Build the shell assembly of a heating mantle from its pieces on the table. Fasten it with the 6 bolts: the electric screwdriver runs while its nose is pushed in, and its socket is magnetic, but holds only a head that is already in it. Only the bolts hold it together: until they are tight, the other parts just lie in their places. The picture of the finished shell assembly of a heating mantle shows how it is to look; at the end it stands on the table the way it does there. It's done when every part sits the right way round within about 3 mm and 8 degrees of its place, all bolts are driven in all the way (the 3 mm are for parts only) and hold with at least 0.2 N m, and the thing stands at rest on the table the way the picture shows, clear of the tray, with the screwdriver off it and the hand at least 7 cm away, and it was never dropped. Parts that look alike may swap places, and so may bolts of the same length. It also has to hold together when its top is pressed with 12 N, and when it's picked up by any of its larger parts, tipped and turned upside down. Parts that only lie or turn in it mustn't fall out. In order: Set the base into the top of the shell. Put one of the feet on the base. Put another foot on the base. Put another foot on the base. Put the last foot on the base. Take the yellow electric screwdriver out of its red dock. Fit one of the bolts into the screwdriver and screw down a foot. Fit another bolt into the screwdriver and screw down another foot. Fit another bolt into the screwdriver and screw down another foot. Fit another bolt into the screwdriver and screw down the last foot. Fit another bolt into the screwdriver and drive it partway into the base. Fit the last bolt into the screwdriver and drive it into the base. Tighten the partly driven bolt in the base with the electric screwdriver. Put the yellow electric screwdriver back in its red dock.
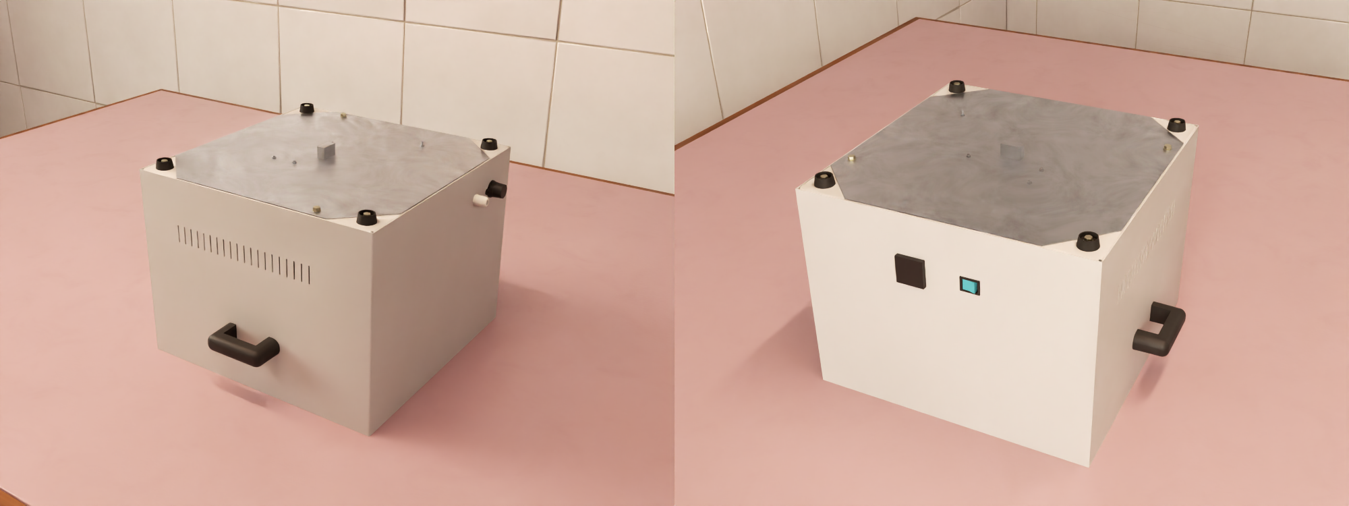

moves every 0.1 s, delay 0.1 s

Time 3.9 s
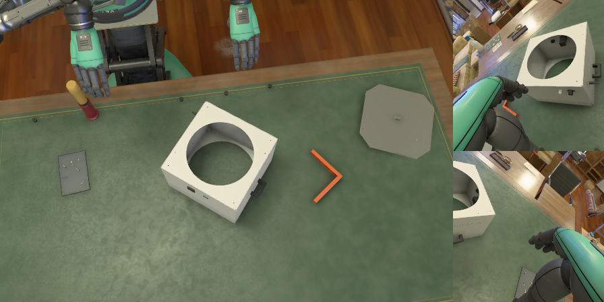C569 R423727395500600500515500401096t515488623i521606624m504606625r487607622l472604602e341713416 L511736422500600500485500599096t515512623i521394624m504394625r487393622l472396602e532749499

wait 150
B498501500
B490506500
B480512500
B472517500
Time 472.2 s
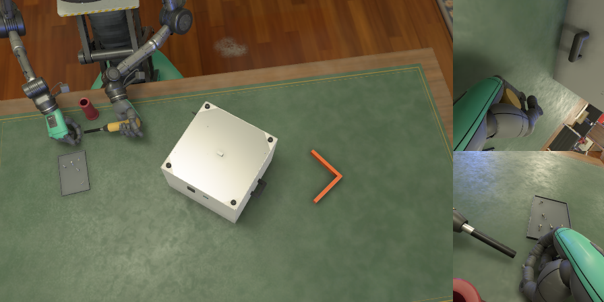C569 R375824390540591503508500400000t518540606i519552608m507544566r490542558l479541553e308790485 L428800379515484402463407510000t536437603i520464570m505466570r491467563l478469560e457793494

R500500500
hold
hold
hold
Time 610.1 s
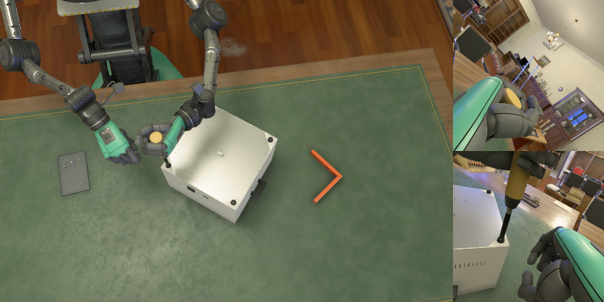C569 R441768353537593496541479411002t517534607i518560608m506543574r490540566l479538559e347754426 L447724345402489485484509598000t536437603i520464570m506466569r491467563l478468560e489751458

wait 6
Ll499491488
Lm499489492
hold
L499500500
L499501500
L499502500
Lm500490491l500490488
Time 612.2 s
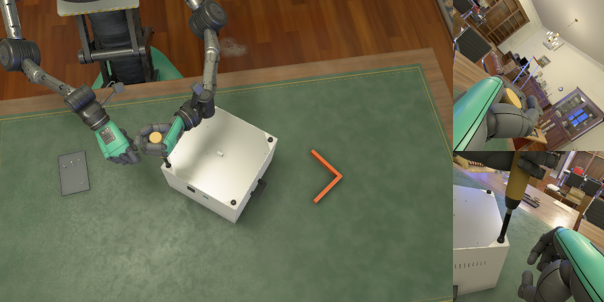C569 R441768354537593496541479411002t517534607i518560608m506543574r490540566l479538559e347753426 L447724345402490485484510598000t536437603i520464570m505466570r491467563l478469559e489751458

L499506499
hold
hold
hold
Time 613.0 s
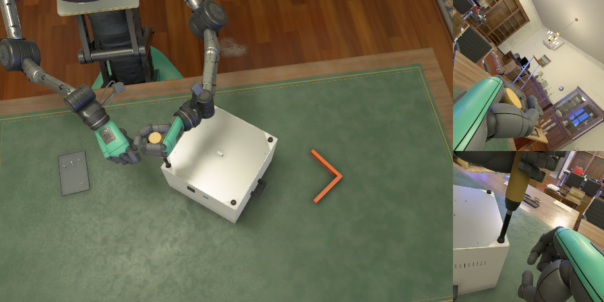C569 R441768354537593496541479411002t517534607i518560608m506543574r490540566l479538559e347753426 L447725345402490485484510598000t536437603i520464570m505466570r491467563l479468560e489751458

hold
hold
hold
Li501492487
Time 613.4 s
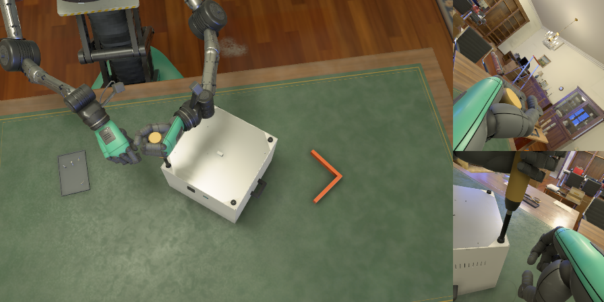C569 R441768354537593496541479411002t517534607i518560608m506543574r490540566l479538559e347753426 L447725345402490485484510598000t536437603i520464570m505466570r491467563l478468560e489751458

hold
hold
hold
L500504499
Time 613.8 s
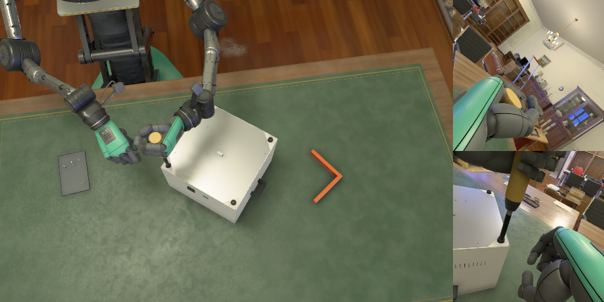C569 R441768354537593496541479411002t517534607i518560608m506543574r490540566l479538559e347753426 L447725345402490485484510598000t536437603i520464570m505466570r491467563l478468560e489751458

hold
hold
L500504499
hold
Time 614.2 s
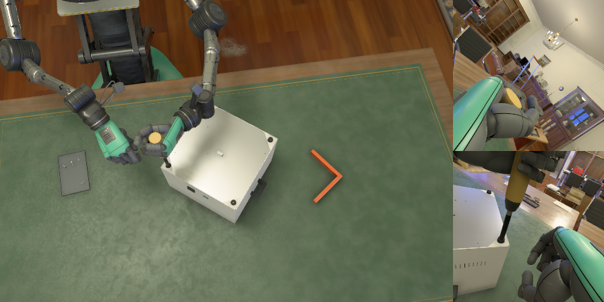C569 R441768354537593496541479411002t517534607i518560608m506543574r490540566l479538559e347753426 L447725345402490485484510598000t536437603i520464570m506466570r491467563l478468560e489751458

Lr499491492
L500504500
hold
hold
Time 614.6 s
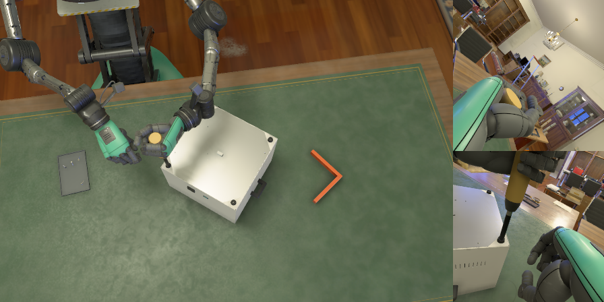C569 R441768354537593496541479411002t517534607i518560608m506543574r490540566l479538559e347753426 L447726345402490485484510598000t536437603i520464570m505466570r490467563l478468560e489751458

L500504499
Lr500491492
hold
L500504499
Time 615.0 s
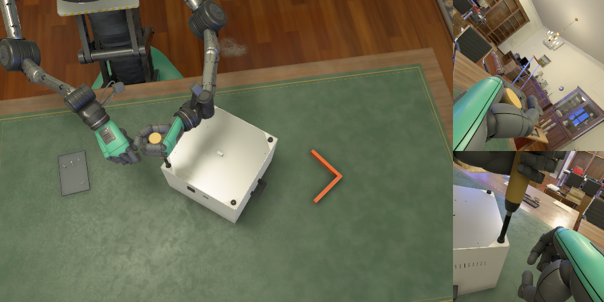C569 R441768354537593495541479411002t517534607i518560608m506543574r490540566l479538559e347753426 L447726345402490485484510598000t536437603i520464570m506466570r491467563l478468560e489751458

hold
L500504500
Lm500490490
hold
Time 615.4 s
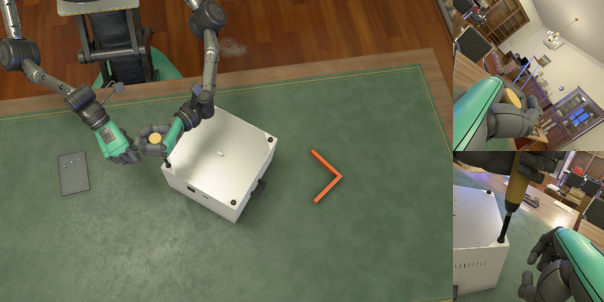C569 R441768354537593496541479411002t517534607i518560608m506543574r490540566l479538559e347753426 L447726345402490485484510598000t536437603i520464570m506466569r491467563l478468560e489752458

L500505499
hold
hold
hold
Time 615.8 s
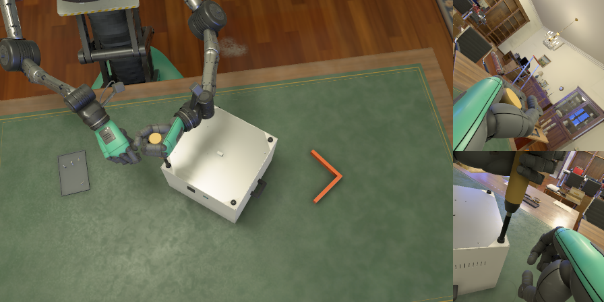C569 R441768354537593495541479411002t517534607i518560608m506543574r490540566l479538559e347753426 L447726345402490485484510598000t536437603i520464570m506466570r491467563l478468560e489752458

hold
Lm500490491
hold
hold
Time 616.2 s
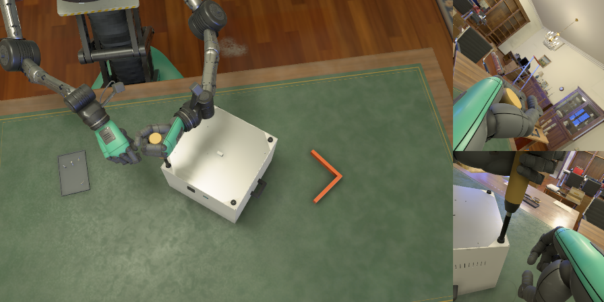C569 R441768354537593495541479411002t517534607i518560608m506543574r490540566l479538559e347753426 L447726345402490485484510598000t536437603i520464570m506466569r491467563l478468560e489752458

hold
Li501492486r500491493e460533492
L500503500
L504503499
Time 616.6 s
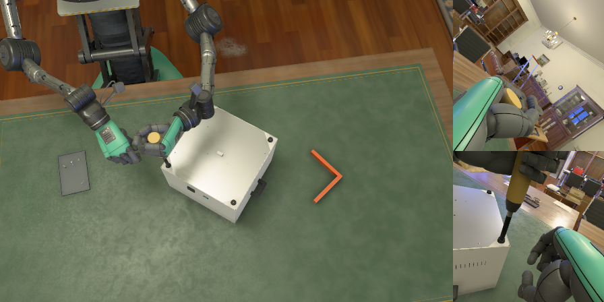C569 R441768354537593496541479411002t517534607i518560608m506543574r490540566l479538559e347754426 L447726345401491486485510598000t536437603i520464570m506466569r491467563l478468560e481758456

L502500499
L502498500m499490491
L502497500
L501494500
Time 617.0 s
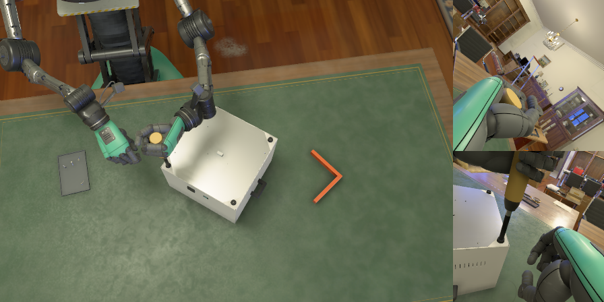C569 R441768353537593496541479411002t517534607i518560608m506543574r490540566l479538559e347754426 L447725345402489485484510598000t536437603i520464570m505466569r491467563l478468560e479759456

L500491501
L500487502
L500487502
L500491501
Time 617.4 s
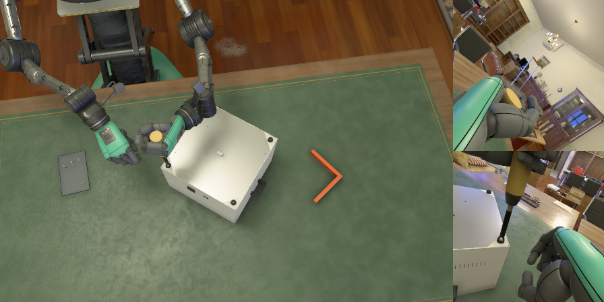C569 R441768353537593496541479411002t517534607i518560608m506543574r490540566l479538559e347753426 L448722345402488485484510598000t536437603i520464570m505466569r491467563l478468560e480758456

L500494500
Lm500490491
hold
hold
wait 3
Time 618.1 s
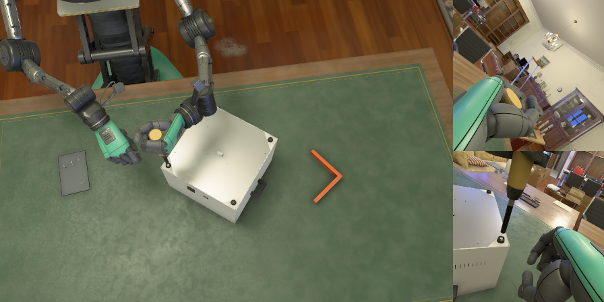C569 R441768353537593496541479411002t517534607i518560608m506543574r490540566l479538559e347753426 L448720345402489485484510598000t536437603i520464570m505466569r491467563l478468560e480757455

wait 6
Lm500490491
hold
Lr501491492
Li501492487
hold
hold
Lr500491492
hold
Ll500490490
hold
Lr499491492
hold
hold
hold
hold
Ll499491489
hold
hold
hold
Lr500491493
hold
hold
hold
Ll500491488
Lm501489491
hold
hold
hold
hold
Lm500489491
hold
hold
Lm499489491
hold
Lr499491492
hold
R498498501 L499496502
R495497502500501500500 L498490504500499501500
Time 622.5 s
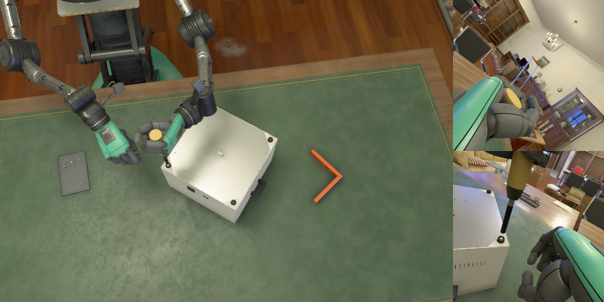C569 R441768353537593496541479411002t517534607i518560608m506543574r490540566l479538559e347754426 L448720345402488485484510598000t536437603i520464570m505466569r490467563l478468560e480757455

R485501503501504500500i500501500 L497492512500496506500
R472511504502507500500 L496502523500491514500
R463519505503509500500t501499500 L494512532500488520500
R461522507503509501500 L493514536501487522500
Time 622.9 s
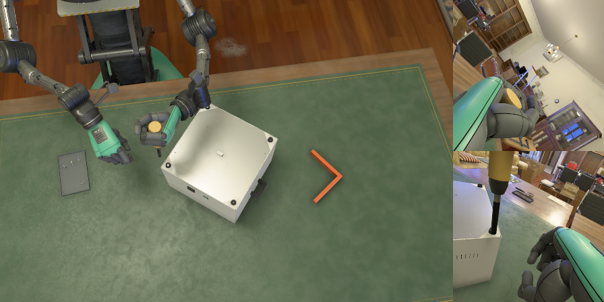C569 R433771354537593495534481408003t517534607i518560608m506543574r490540566l479538559e342757427 L447719351406475477474506596000t536437603i520464570m505466569r490467563l478468560e481764461

R461522507503509501500t500499500 L491517536502487522500e497536549
R462522507503510501500 L489522534503487522500r500491493
R463522506503510500500 L484528528504487522500
R463523506503509501500 L480533519505487522500e502509526
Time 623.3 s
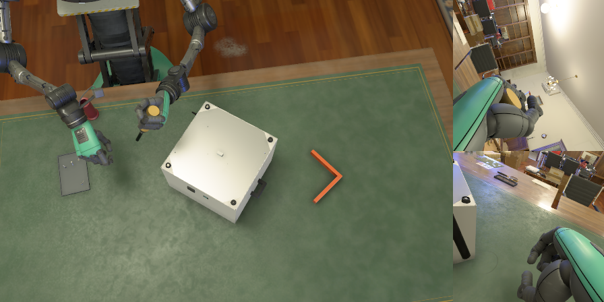C569 R417780357535593493521485403004t517533606i518561608m506543574r490540566l479538559e330765432 L443727364424449458456492590000t536437603i520464570m505466569r491467563l478468560e480779482

R462523505503509501500 L478538509507487522500
R462523504503510501500 L476541502509487521500
R462523505503510500500e475508514 L476542499511487520500
R462521506503509500500 L477541497513487519500m500490491
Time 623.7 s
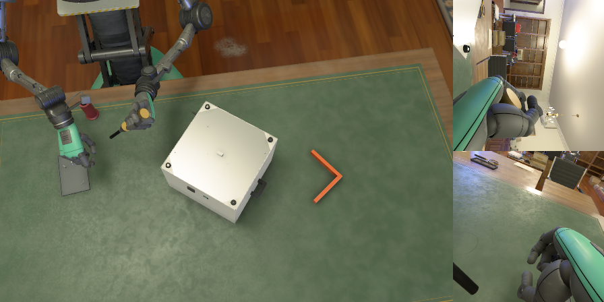C569 R399791359534594492505490401004t517533606i518561608m506543574r490540566l479538559e317771440 L435745367456435438445465576000t536437603i520464570m505466570r491467563l478468559e471787490

R462522506503509501500 L479543498514487519500
R462522506503510501500 L480544500515488518500e463510501
R462523506504510501500 L487545504517489517500e483503498
R462522506503509500500 L496545509518489516500e496500500
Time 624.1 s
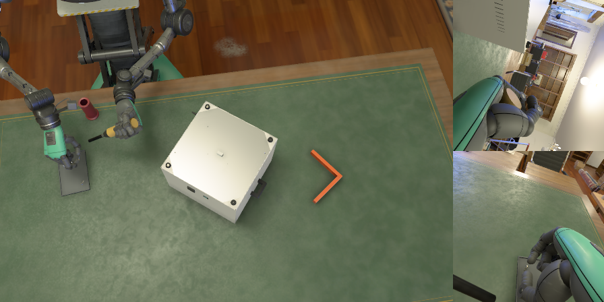C569 R383801361532594492491494401004t517533606i518561608m506543574r490540566l479538559e307774447 L428764366485442420447436556000t536437603i520464570m505466569r491467563l478468559e457792490

R463522506503509501500 L507544517520490515500e500502508
R463522507503510501500 L515540523521491514500
R465521506503510501500 L520534526521492512500
R469520505502508500500 L522527524519492510500e501503518
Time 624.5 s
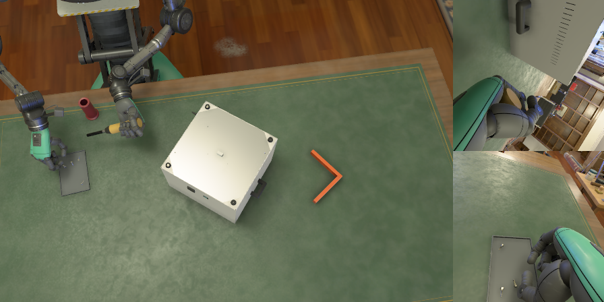C569 R369809363530595491479498402004t517533606i518561608m506543574r490540566l479538559e301774452 L433781373504463407455416531000t536437603i520464570m505466569r491467563l478468559e457792494

R478518503502506500500 L519520519516494507500
R489515502 L514511512511496505500
R498510501 L508505506506498503500
L504501502m501489491
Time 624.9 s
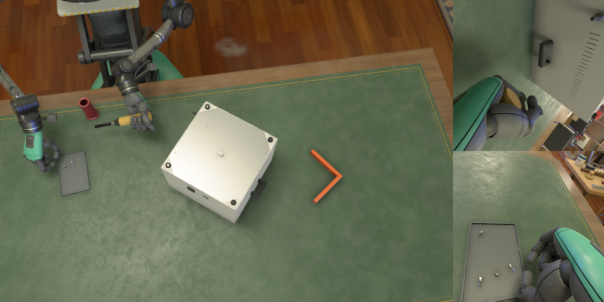C569 R361816364530595491473500404004t517533606i518561608m506543574r490540566l479538559e297775457 L440790380514483402461408510000t536437603i520464570m505466569r491467563l478468559e458793500

hold
R500499500
L500499500501500501500
hold
Lm500490491l500490489
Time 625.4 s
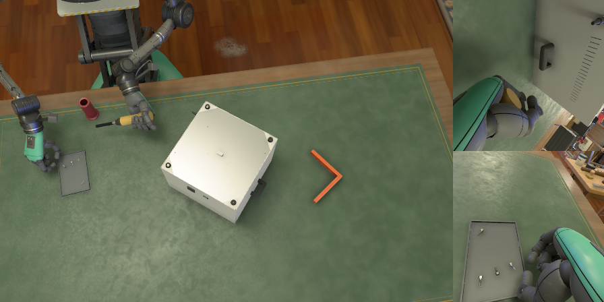C569 R361817363529595491473500404004t517533606i518561608m506543574r490540566l479538559e298775457 L440790381514484402462408510000t536437603i520464570m506466570r491467563l478468559e458793500

hold
hold
hold
Lm499490491
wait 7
Li502491487
hold
hold
Lm500490491r500491492l499490490
hold
hold
hold
hold
hold
hold
Li501491487
hold
Ll500491489
hold
hold
Lm501490491
hold
hold
hold
hold
Lm500490491
hold
hold
Ll499491489
Lm499490491r500491493
hold
hold
hold
hold
hold
Ll500491489
hold
Lr500491492
hold
hold
Lm500490491
hold
Li501492487
hold
hold
R502501500
R504502499
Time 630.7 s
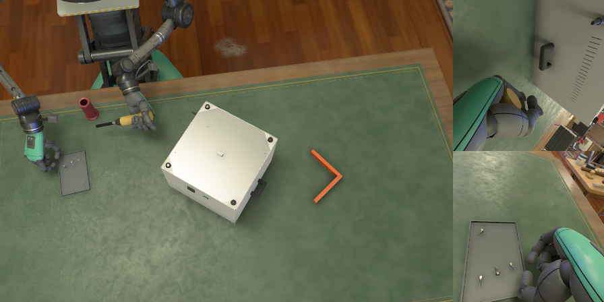C569 R362817363529595491473500404004t517533606i518561608m506543574r490540566l479538559e298775457 L440790381514484402462408510000t536437603i520464570m505466570r491467563l478468560e458793500

R508505497
R511507495
R510509496
R508509498
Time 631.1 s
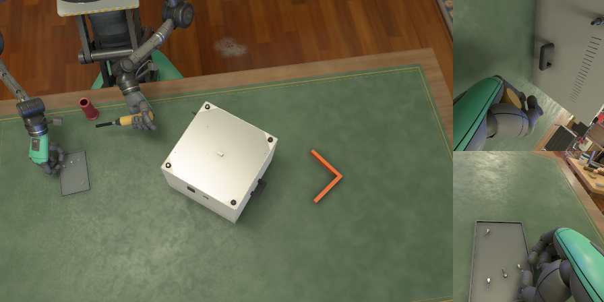C569 R365820362530595492473500404004t517533606i518561608m506543574r490540566l479538559e302777455 L440790381514484402462408510000t536437603i520464570m505466570r491467563l478468560e458793500

R503507499
R501504500
R500502500
Lr499491492
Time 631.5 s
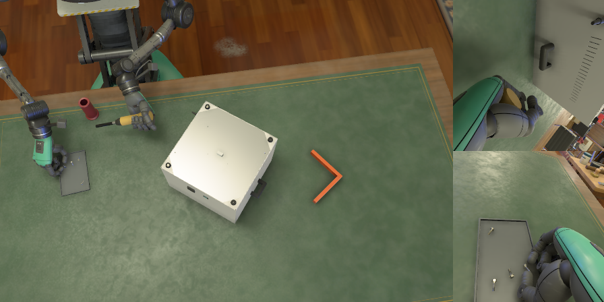C569 R366822362529595491473500404004t517533606i518561608m506543574r490540566l479538559e303778455 L440790381514484402462408510000t536437603i520464570m505466570r491467563l478468560e458793500

hold
Lm501490491l500490488
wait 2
R499501500
R499503500 Ll500490489
R500504501 Lm500490491
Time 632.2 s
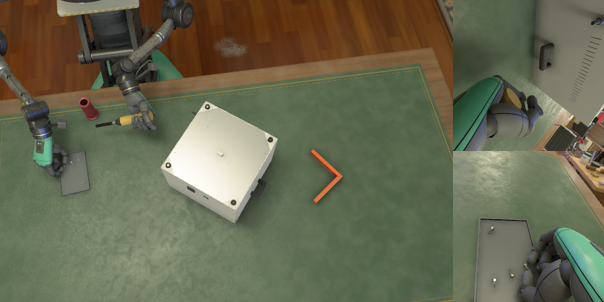C569 R366823361529595491473500404004t517533606i518561608m506543574r490540566l479538559e303778455 L440790381514484402462408510000t536437603i520464570m506466569r490467562l479468559e458793500

R500504501i500501500 Lr500491493
R500499501
hold
Lm499490491
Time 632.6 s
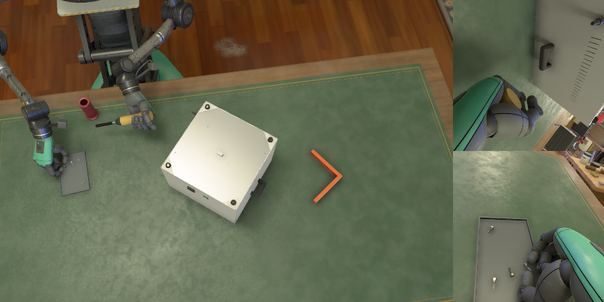C569 R366823362529595491473500404004t517533607i518561608m506543574r490540566l479538559e303778456 L440790381514484402462408510000t536437603i520464570m506466569r491467563l479468559e458793500

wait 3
Rt500503500i500497500
R501500500t500502499i500498499m500500499r500500499l500501500
Rt500504498i500497498m500500497r500500497l501501498
R501500501t501503498i501497498
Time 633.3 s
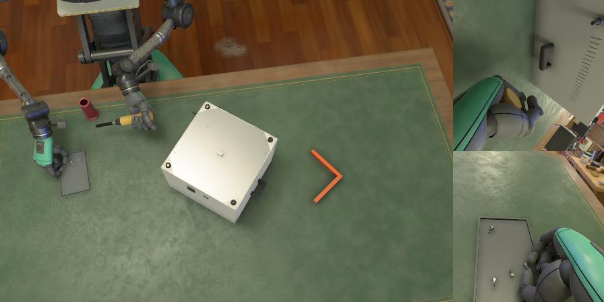C569 R366823362530595491473500404001t517535606i518559607m506543574r490541566l478539559e303778455 L440790381514484402462408510000t536437603i520464570m505466569r491467563l478468559e458793500

Ri500498499m500500497r500500497l501500497
R500500501i500499500m500500497r500500497 Ll499490490
Ri500500501m500500497r500500497l500500498
R500500500t500501500i500499500m500500497r500500497l500500498
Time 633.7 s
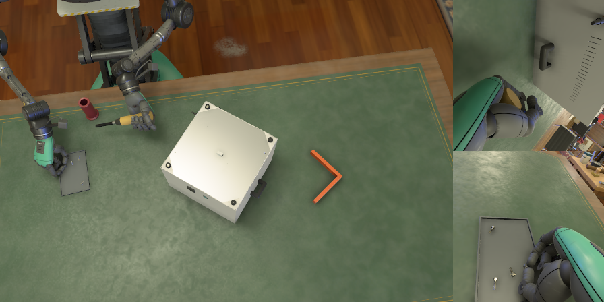C569 R367823362529595491473500404000t518538604i519557606m506543570r490540562l479539556e303778456 L440790381514484402462408510000t536437603i520464570m505466569r491467563l478468559e458793500

Rm500500497r500500497l500501498 Lm500490491
R500500500t500501500i500498500m500500497r500501498l500501498
Rt500501500r500501498
Rt500502500m500501498l500501499
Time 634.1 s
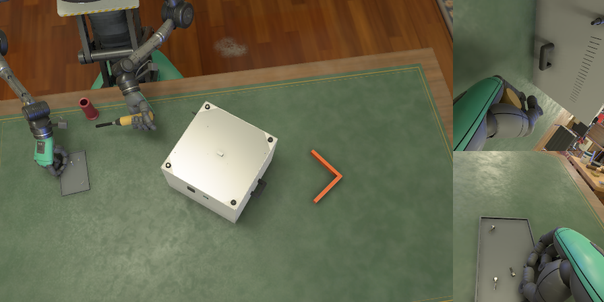C569 R367823362529595491473500404000t518539604i519556606m507544566r490541559l479540553e303778456 L440790381514484402462408510000t536437603i520464570m505466570r491467563l478468560e458793500

Ri500498500r499501499l500501499
hold
R500500500t500502500
Rr500501499 Lm501490491
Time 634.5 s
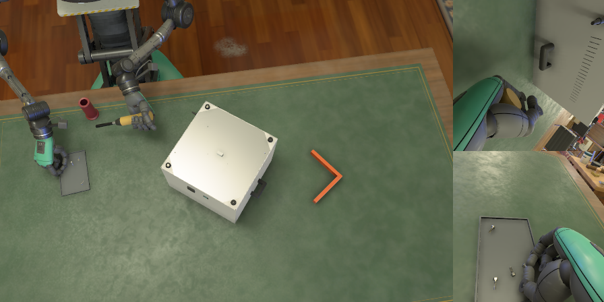C569 R367823362529595491473500404000t518540605i519555607m507544564r490542558l478541552e303778456 L440790381514484402462408510000t536437603i520464570m505466570r491467563l478468560e458793500

R500501500i501498499
Rt500502499
R500501501 Ll499491489
hold
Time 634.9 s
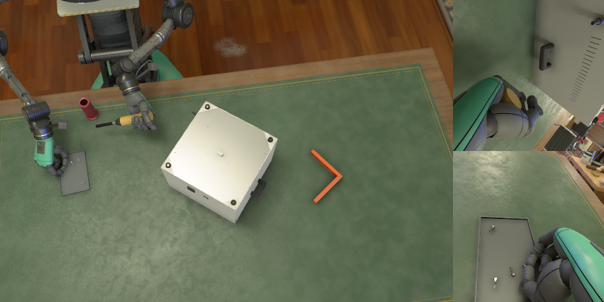C569 R367823362529595491473500404000t518541605i520554607m507544564r490543557l478541552e303778456 L440790381514484402462408510000t536437603i520464570m506466570r491467563l478468560e458793500

Lm500490491
Ll500491489
hold
hold
Lr500491492
Lm499490491
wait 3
Re537529524
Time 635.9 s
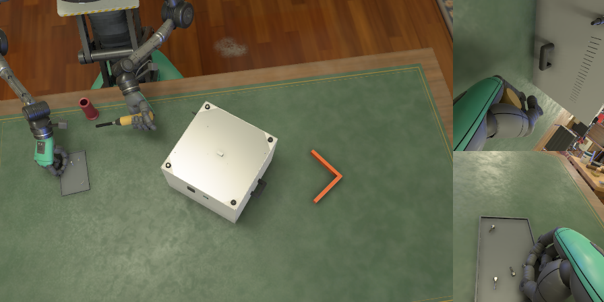C569 R367823362530595491473500404000t518541605i520554607m507544564r490543557l478541552e303778456 L440790381514484402462408510000t536437603i520464570m505466570r491467563l478468560e458793500

R500499501
R498498503i499498500
R499491500t500501500r500500501
R499490500m500500501
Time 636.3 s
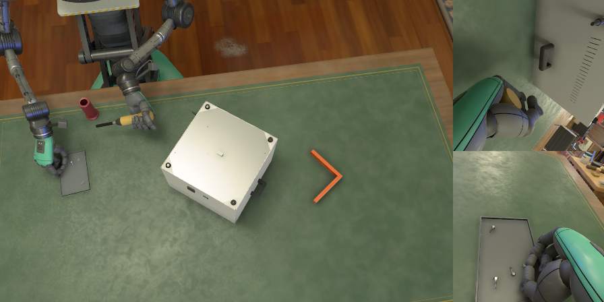C569 R367822362529595491473500404000t518541605i519554607m507544564r490543557l478541552e312785462 L440790381514484402462408510000t536437603i520464570m505466570r491467563l478468560e458793500

R500492500t500502499l500500501 Lm500490491
R500496500500500501500
hold
Ll500491488
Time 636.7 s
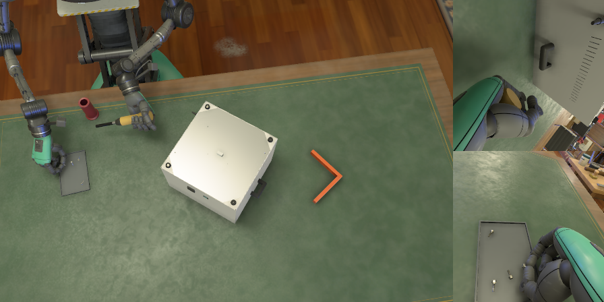C569 R366820362529595491473499404000t518541605i519554607m507544565r490543558l478541553e312785461 L440790381514484402462408510000t536437603i520464570m505466570r491467563l478468560e458793500

Rr500499500l501499500
Rm500500501 Li501492486
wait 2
Rt501503499 Ll500490489
hold
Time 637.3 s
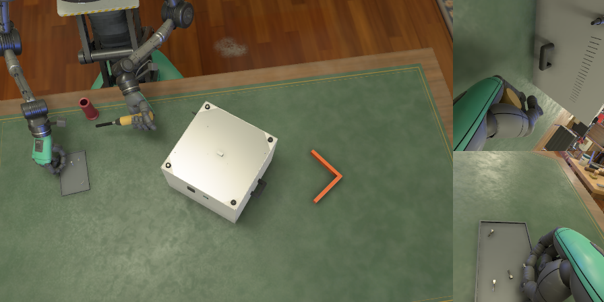C569 R366820362529595491473499404000t518541605i519554607m507544566r490542558l479540553e312785461 L440790381514484402462408510000t536437603i520465570m505466569r491467562l478468559e458793500

hold
hold
hold
hold
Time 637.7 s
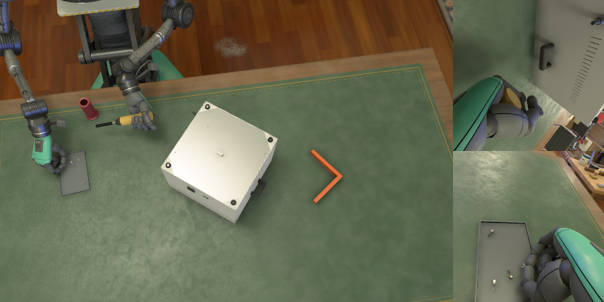C569 R366820362529595491473499404000t518541606i519554607m507544566r490542558l479540553e312785461 L440790381514484402462408510000t536437603i520465570m505466569r491467562l478468559e458793500

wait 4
Li501492487m501489491l500490490
R501498501 L500498500
R502495505500498499500 L500494500r500491493
R504493511500496498500 L497493500
R507496525500491497500 L488502499m500490491
R511501538499486496500 L479513498l499491489e495500492
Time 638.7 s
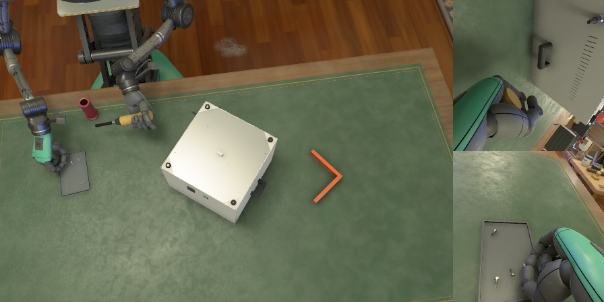C569 R368818365531595493477500403000t518541606i519554607m507544566r490542558l479540553e309785464 L439788380514484402462408510000t536437603i520464570m506466570r491467563l479468560e456793500

R513504546499483495500 L476521498500500501500e498499490
R514504545500483494500 L479524499
R514505540500485495500 L482523499m499490491
R511507531500487496500 L486520500501500501500
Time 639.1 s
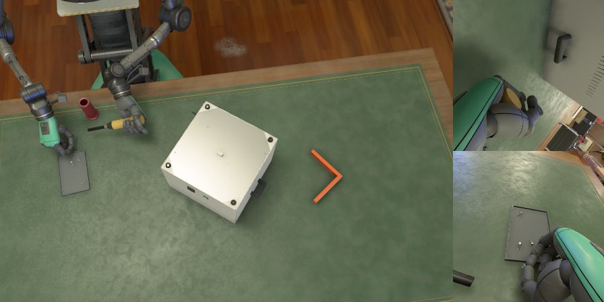C569 R372819381537593499497500400000t518541606i519554607m507544566r490542558l479540553e302785473 L431796379514483402462408510000t536437603i520464570m506466570r491467563l478468560e455793497

R506509518 L490514500
R502509506501497499500 L494509501
R501506501 L498504500
L500501500
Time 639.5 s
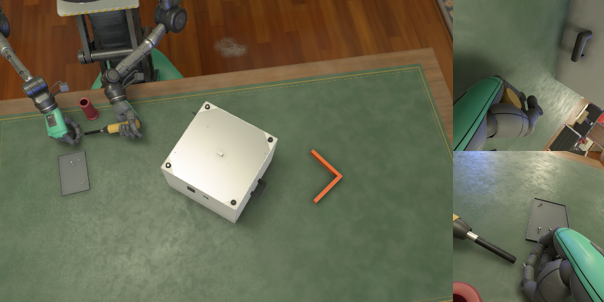C569 R375823390540592504509500400000t518541606i519554607m507544566r490542558l479540553e298784478 L426803379514484402462408510000t536437603i520464570m505466570r491467563l478468560e452794497

hold
hold
Ll500490489
hold
Lm500490491
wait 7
R500500500
R500502500
R500503501
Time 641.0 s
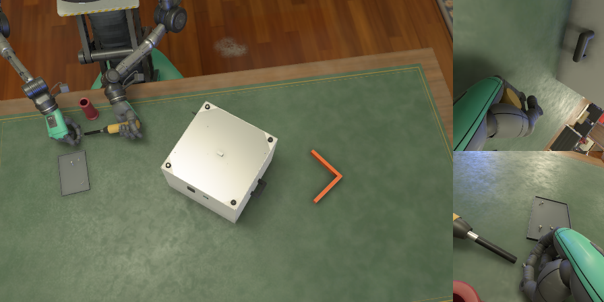C569 R375823390540591504509500400000t518541606i519554607m507544566r490542558l479540553e298784478 L426803379514484402462408510000t536437603i520464570m505466570r491467563l478468560e452794497

R500503501
R500500500
Lr500491492
hold
